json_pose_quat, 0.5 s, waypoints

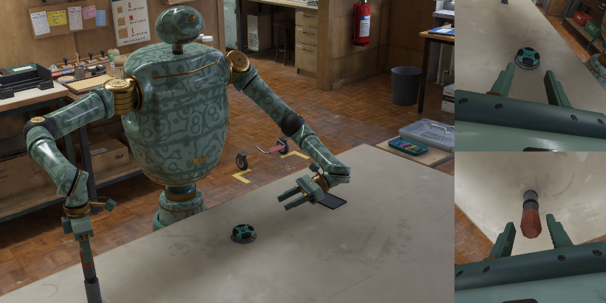R 435 -570 950, 1 1 -100, 97 -26 0, 52. L 484 111 863, -34 -88 -33, -93 36 -1, 50. Base. Camera 1682 -1003 1797, -73 54 -41, 61 79 -4
{"right": {"position": [0.435, -0.570, 0.950], "rotation": [0.002, -0.793, -0.609, -0.006], "gripper": 0.052}, "left": {"position": [0.484, 0.111, 0.863], "rotation": [0.474, 0.461, -0.674, 0.328], "gripper": 0.050}, "base": [0.000, 0.000, 0.000]}

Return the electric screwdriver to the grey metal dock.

{"right": {"position": [0.435, -0.569, 0.991], "rotation": [0.003, -0.793, -0.609, -0.005]}}
